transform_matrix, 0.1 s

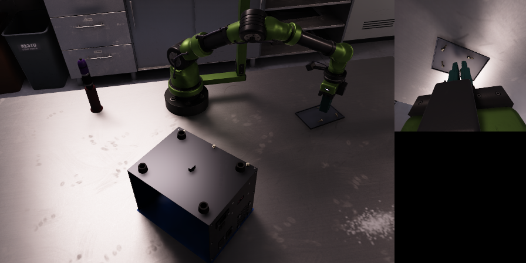R 176 477 810, 0 -1 -100, 74 -67 0, 9. Camera 1039 -63 1587, -72 7 -69, 13 99 -4
matrix: 0.672 0.741 -0.004 0.176 0.741 -0.672 -0.009 0.477 -0.010 0.003 -1.000 0.810; gripper: 0.009

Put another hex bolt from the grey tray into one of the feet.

matrix: 0.750 0.659 0.063 0.210 0.657 -0.752 0.054 0.451 0.083 0.001 -0.997 0.829; gripper: 0.000
